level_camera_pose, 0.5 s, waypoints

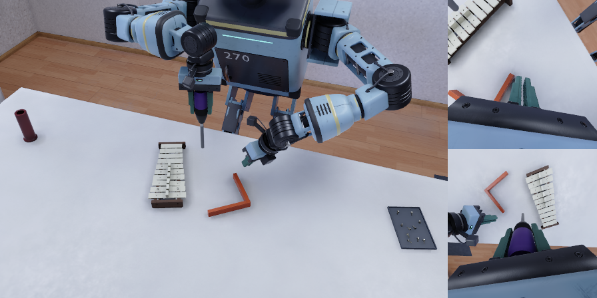R -64 698 952, -1 100 -4, -100 -1 7, 38. L 74 901 949, -44 85 29, 79 20 58, 6. Base. Camera 965, 0 67 75, 100 0 0
R484674488499600496400499507038 L519725487456585529579520558006 B500500500

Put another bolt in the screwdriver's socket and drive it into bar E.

R485674488499600496400499507001 L563726471472594519593521531008
